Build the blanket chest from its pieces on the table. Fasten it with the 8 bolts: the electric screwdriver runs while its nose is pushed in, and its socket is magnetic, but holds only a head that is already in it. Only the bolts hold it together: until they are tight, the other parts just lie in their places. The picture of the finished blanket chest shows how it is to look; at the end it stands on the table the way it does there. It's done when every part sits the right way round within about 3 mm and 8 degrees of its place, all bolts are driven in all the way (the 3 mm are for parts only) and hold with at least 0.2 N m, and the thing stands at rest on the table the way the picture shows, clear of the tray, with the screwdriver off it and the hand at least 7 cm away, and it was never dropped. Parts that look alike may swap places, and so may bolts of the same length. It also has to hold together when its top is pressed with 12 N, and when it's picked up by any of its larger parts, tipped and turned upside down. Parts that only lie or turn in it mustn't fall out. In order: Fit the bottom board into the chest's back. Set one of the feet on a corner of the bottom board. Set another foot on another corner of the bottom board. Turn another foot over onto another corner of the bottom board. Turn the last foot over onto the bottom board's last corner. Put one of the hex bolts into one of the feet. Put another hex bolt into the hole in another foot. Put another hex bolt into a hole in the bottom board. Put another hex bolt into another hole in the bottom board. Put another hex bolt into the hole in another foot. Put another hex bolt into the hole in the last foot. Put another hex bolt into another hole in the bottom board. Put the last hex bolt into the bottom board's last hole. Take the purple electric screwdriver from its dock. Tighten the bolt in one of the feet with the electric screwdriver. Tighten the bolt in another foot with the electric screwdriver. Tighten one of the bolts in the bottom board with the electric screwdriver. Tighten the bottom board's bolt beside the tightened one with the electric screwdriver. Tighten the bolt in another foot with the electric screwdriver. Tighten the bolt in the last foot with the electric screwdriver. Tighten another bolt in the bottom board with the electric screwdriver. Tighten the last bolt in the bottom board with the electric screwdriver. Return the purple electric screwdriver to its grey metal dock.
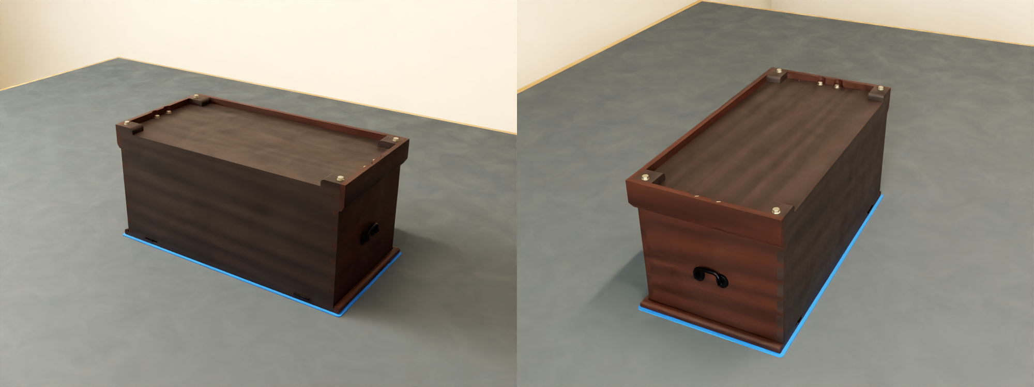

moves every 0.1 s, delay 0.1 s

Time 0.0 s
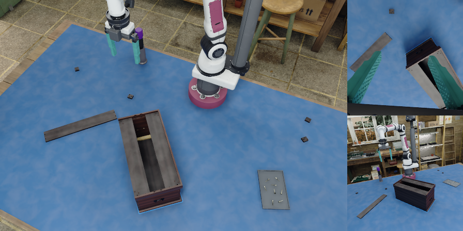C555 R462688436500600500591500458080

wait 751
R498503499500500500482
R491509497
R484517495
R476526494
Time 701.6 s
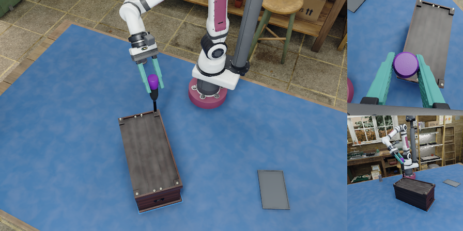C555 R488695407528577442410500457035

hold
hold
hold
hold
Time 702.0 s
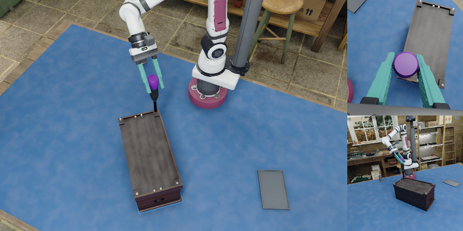C555 R488695407528577442410500457035

hold
hold
hold
hold
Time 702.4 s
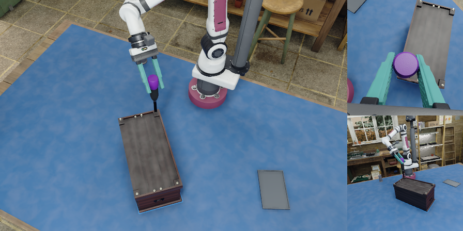C555 R488695407528577442410500457035

hold
hold
hold
hold
hold
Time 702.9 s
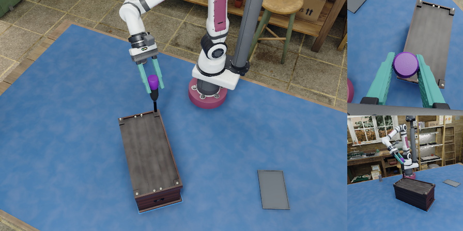C555 R488695407528577442410500457035

hold
R499501500
R499502500
R499504500
hold
R500503500
hold
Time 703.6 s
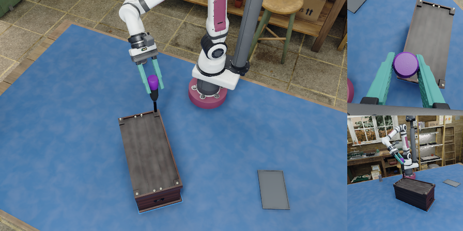C555 R488696407528577443410501457035

R500503501
hold
hold
R499503500
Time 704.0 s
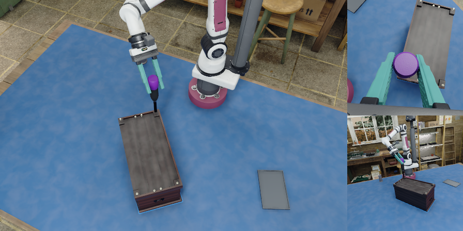C555 R488696407528577442410500457035

hold
R500503500
hold
R500503500
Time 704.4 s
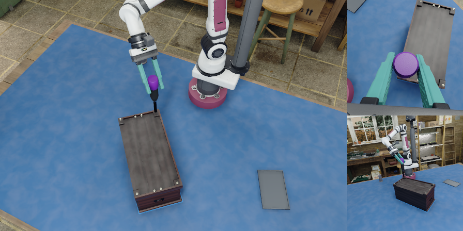C555 R488696407528577442410500457035

hold
hold
R500503500
hold
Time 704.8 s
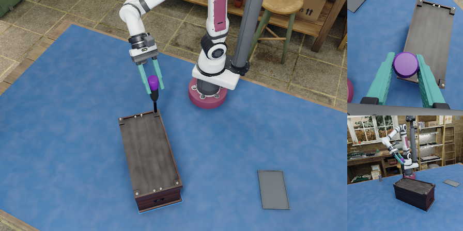C555 R488696407528577443410500457035

hold
hold
R499503500
hold
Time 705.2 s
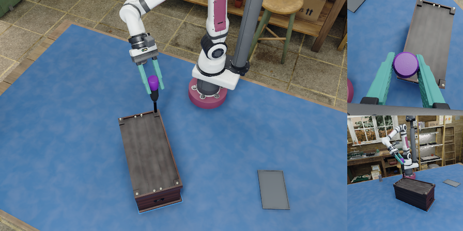C555 R488696407528577443410500457035

hold
R500503500
hold
R499503501
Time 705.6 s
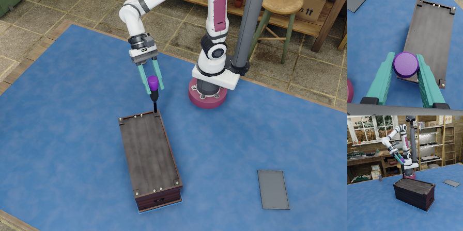C555 R488696407528577443410501457035

hold
hold
R500504500
hold
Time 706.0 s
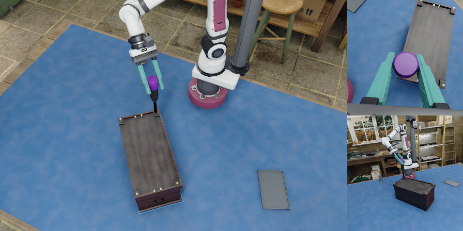C555 R488697407528577442410501457035

hold
hold
hold
hold
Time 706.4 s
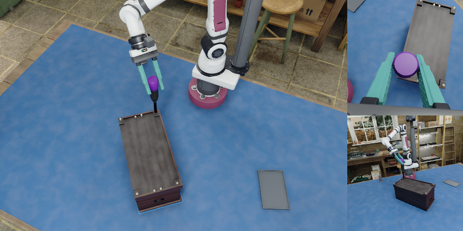C555 R488697407528577442410501457035

R499503501
hold
R500503500
hold
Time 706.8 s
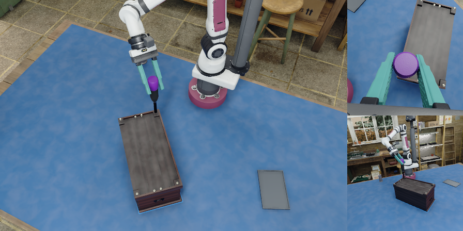C555 R488697407528577442410501457035

R500503500
hold
hold
hold
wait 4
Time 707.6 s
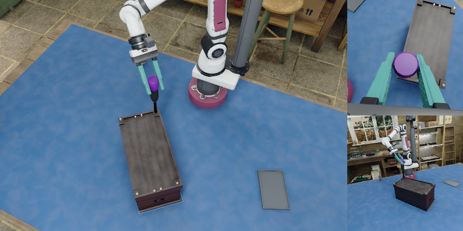C555 R488697407528577442410500457035

hold
hold
hold
hold
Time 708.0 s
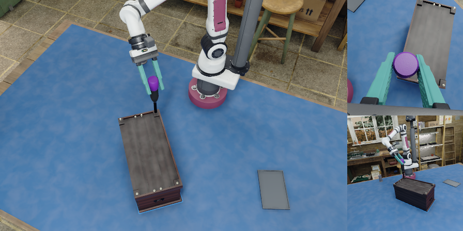C555 R488697407528577442410500457035

hold
hold
hold
hold
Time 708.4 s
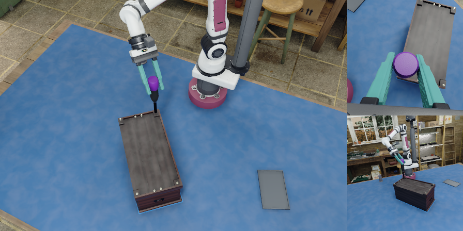C555 R488697407528577442410500457035

hold
hold
hold
hold
hold
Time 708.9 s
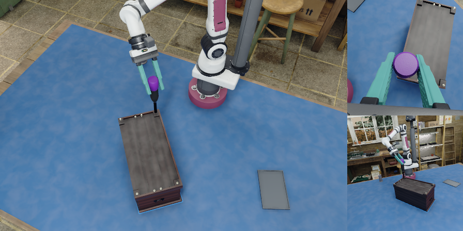C555 R488697407528577442410500457035

hold
hold
hold
hold
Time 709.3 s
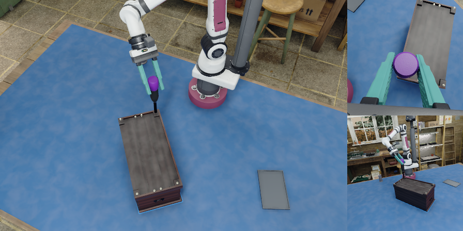C555 R488697407528577442410500457035

hold
hold
hold
hold
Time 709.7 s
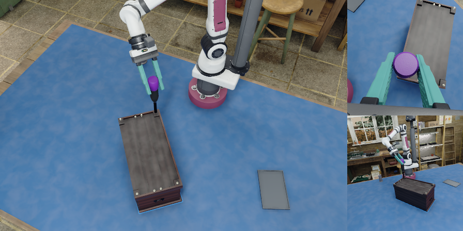C555 R488697407528577442410500457035

hold
hold
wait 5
R500502500
R500493500
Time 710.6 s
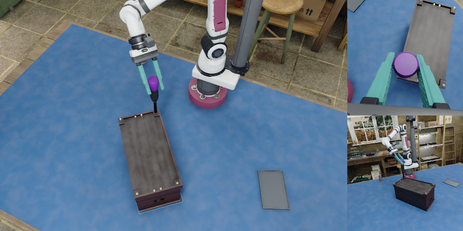C555 R488697407528577442410500457035

R500483499
R502477489
R506474475
R509479462
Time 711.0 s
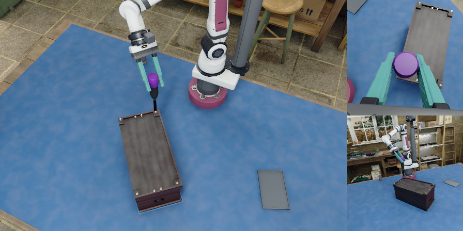C555 R489690404527578443410500457035

R511485454
R513490450
R515493449
R515495450
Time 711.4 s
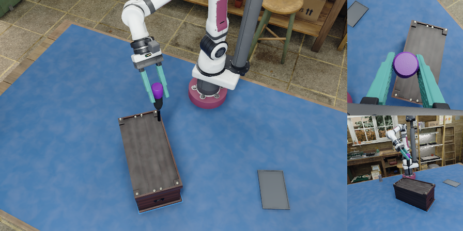C555 R494684385527578444410500457035

R514497451
R513500451
R513501450
R513502452
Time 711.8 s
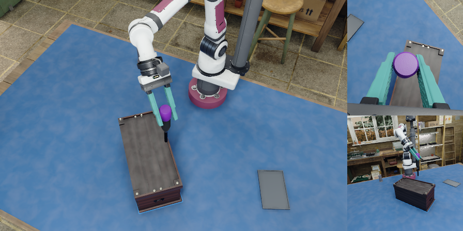C555 R500684363528578444410501457035

R513503455
R512506461
R510508466
R507510473
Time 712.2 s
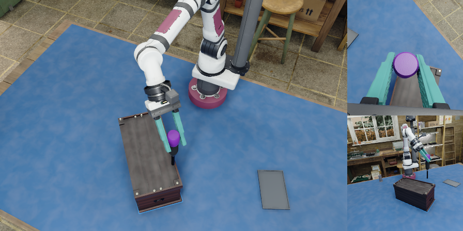C555 R506686345527578444410500457035

R505510480
R503510489
R501510495
R500506499
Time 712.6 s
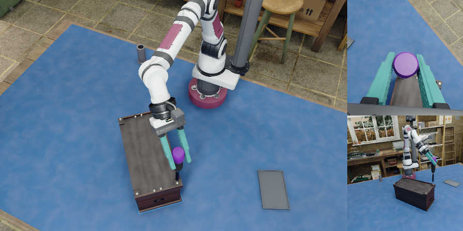C555 R508691338527577443410500457035

R500502500
hold
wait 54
R500500500
R500503499
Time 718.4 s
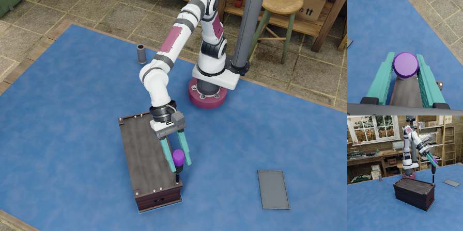C555 R508692338527577443410500457035

R500505498
R500504499
R500502500
R499502500
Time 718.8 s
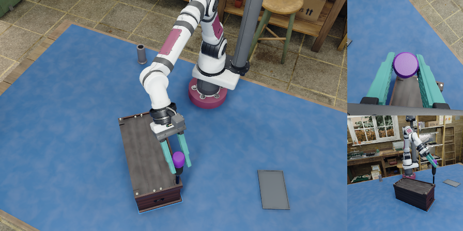C555 R508694337527577443410500457035

R500502500
R501502501
hold
R500502500
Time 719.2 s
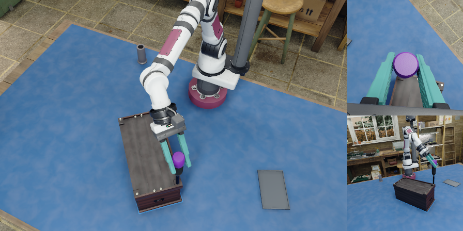C555 R508694337527577443410500457035

hold
hold
hold
hold
hold
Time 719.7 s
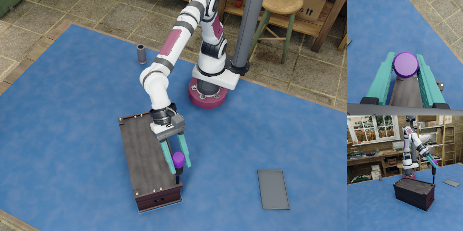C555 R508694337527577443410500457035

hold
hold
hold
hold
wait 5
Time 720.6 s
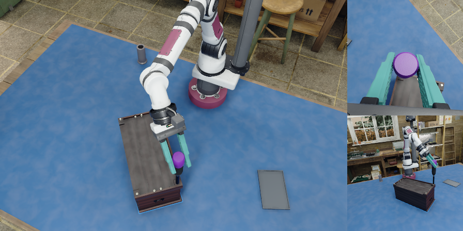C555 R508694337527577443410500457035

hold
hold
hold
hold
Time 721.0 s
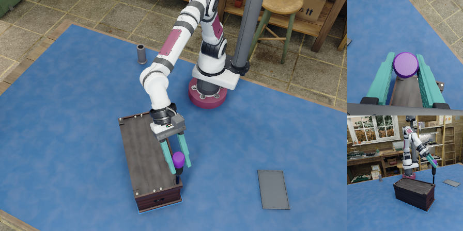C555 R508694337527577443410500457035

hold
hold
hold
hold
